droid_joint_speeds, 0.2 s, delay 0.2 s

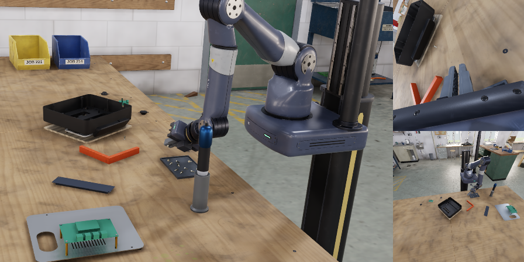R joints -16 66 110 -89 58 32, 418 -92 40, 26 -81 -52, -86 5 -50, 6. Torso joints 528. Base. Camera 1024 1420 664, -39 -86 -33, -92 39 8

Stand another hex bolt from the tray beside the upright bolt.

[0.31, -0.13, -0.19, 0.43, -0.16, 0.44, 0.97, 0.000, 0.000, 0.000, 0.00]
